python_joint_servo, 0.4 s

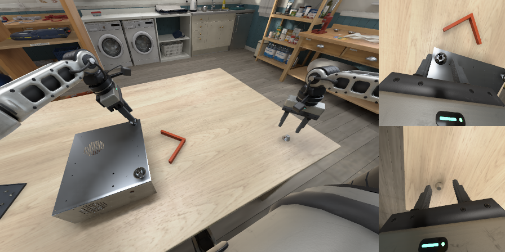R joints 88 97 -101 89 -89 80 -127, 297 -578 102, -5 1 -100, 88 47 -4, 52. L joints 83 7 -78 49 -89 82 -50, 576 4 164, -1 -31 -95, -100 0 1, 47. Torso joints 385. Base. Head -25 45. Camera 113 -34 501, 64 -30 -71, -42 -91 0
right.servo_j([1.539, 1.692, -1.767, 1.547, -1.552, 1.397, -2.213])
right.gripper.move(0.052)
left.servo_j([1.449, 0.124, -1.356, 0.850, -1.551, 1.438, -0.872])
left.gripper.move(0.047)
torso.move(0.385)
base.move(0.000, 0.000, 0.000)
head.move(-0.436, 0.786)

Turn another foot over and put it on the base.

right.servo_j([1.435, 1.631, -1.877, 1.332, -1.456, 1.144, -2.616])
left.servo_j([1.449, 0.125, -1.357, 0.852, -1.551, 1.438, -0.871])
